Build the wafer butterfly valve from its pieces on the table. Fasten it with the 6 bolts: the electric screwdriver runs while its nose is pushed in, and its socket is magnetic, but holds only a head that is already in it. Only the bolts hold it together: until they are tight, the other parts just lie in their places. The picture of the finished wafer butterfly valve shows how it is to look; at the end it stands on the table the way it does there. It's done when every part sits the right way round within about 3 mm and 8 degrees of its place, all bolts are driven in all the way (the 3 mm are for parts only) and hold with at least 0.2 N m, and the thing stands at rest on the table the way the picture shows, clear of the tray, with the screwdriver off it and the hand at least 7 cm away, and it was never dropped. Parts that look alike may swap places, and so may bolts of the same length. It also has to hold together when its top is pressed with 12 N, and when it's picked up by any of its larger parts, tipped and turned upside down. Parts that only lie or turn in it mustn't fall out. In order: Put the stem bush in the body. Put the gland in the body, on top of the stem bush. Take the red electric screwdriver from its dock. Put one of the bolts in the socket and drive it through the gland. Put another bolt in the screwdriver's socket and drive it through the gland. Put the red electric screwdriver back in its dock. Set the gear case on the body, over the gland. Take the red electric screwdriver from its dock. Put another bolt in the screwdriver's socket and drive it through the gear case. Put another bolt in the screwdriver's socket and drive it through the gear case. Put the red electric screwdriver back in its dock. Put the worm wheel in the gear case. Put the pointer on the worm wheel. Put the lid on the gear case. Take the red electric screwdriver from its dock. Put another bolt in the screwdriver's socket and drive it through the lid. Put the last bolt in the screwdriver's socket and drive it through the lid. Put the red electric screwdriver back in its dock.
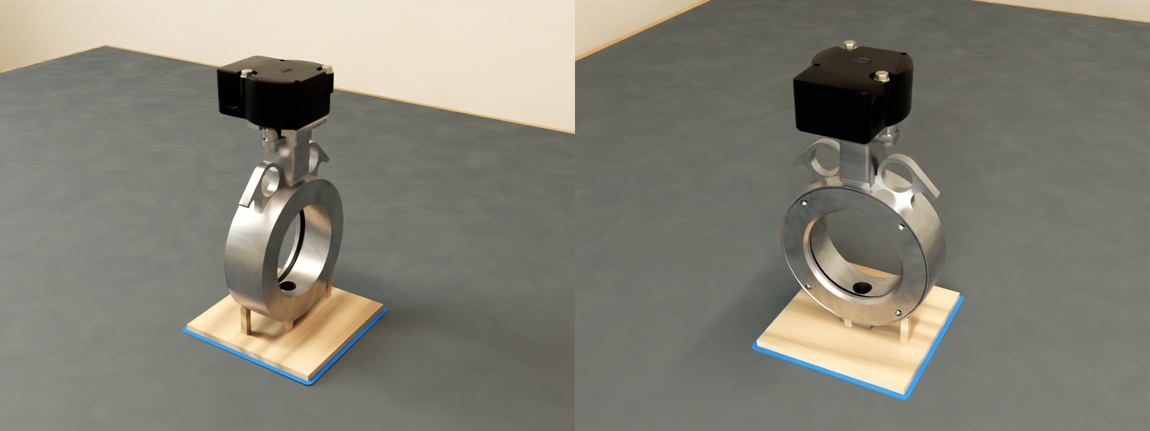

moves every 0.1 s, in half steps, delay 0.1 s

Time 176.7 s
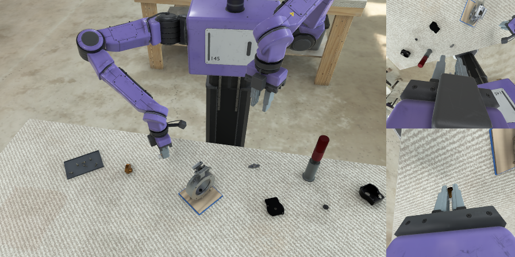C546 R466733444507600500547497412012e407640493 L541648416499600499428500569027e598577476

R576416478485392471500 L453540546500564500500e502502476
R576418478482390469500 L458538543500558500500
R576418478478390468500 L462536538500552500500
R578418477473390467500 L464530535500548500500
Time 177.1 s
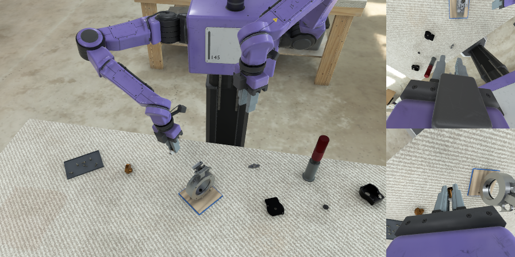C546 R478721441520598502584483449012e407639492 L534654423500600500457500590027e598578472

R578418477469392468500 L468526531502544501500
R578418477465394467500 L475522526502536501500
R578416477460396466500 L482516518502528501500
R576416476458398466500e512506476 L488512514499518502500
